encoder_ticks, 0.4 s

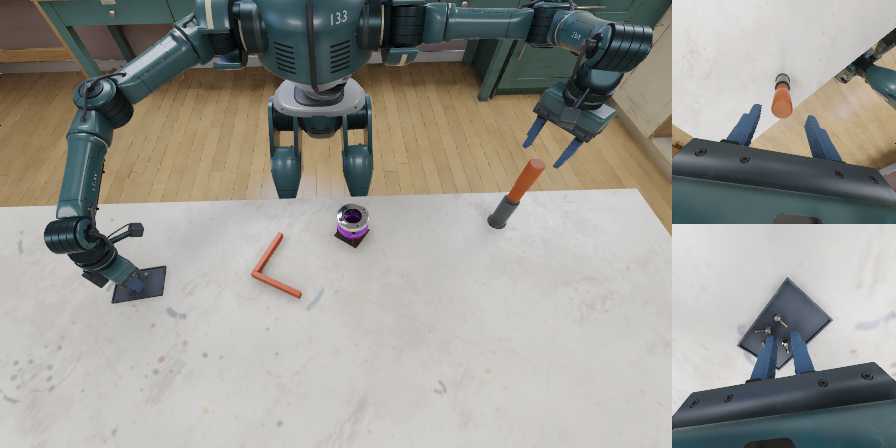R joints 78 48 -90 54 -91 77 -145, 563 -433 23, 1 0 -100, 48 88 1, 21. L joints 109 80 -91 95 -85 108 -39, 399 473 255, 0 0 -100, -82 -58 0, 61. Torso joints 330. Base. Camera 882 43 724, -56 0 -83, 2 100 -1
2932,2593,1020,2662,1013,2926,398,21,3292,2958,1015,3126,1082,3277,1601,61,330,0,0,2048

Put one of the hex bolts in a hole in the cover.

2928,2588,1020,2653,1013,2922,395,31,3292,2958,1015,3126,1082,3277,1600,61,330,0,0,2048
